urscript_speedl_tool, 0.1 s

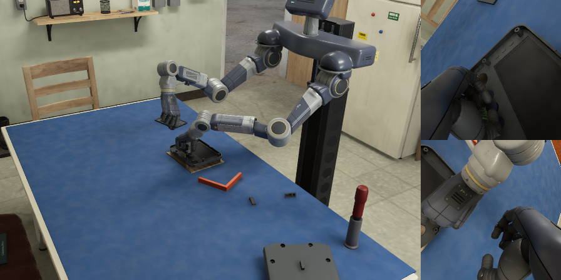R -166 790 1672, -37 93 8, 53 28 -80, 16, tips 17 25 107, 17 68 108, 6 44 74, -10 40 66, -21 39 59. L -82 943 1695, -10 99 -7, 58 0 -82, 3, tips 18 -33 106, 18 -59 107, 6 -43 68, -10 -41 60, -22 -40 54. Base. Camera 1728, 1 45 89, 100 -2 0

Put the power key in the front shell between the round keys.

speedl(in_tool([0.000, 0.000, 0.000, 0.00, 0.00, 0.00]), a=5) # right
rq_move(214) # right
set_thumb([0.000, 0.000, 0.000]) # right
set_index([0.000, 0.000, 0.000]) # right
set_middle([0.000, 0.000, 0.000]) # right
set_ring([0.000, 0.000, 0.000]) # right
set_little([0.000, 0.000, 0.000]) # right
speedl(in_tool([0.002, -0.004, 0.012, 0.05, 0.40, -0.01]), a=5) # left
rq_move(253) # left
set_thumb([0.000, 0.000, 0.000]) # left
set_index([0.000, 0.000, 0.000]) # left
set_middle([0.000, 0.000, 0.000]) # left
set_ring([0.000, 0.000, 0.000]) # left
set_little([0.000, 0.000, 0.000]) # left
set_base([0.000, 0.000, 0.00])
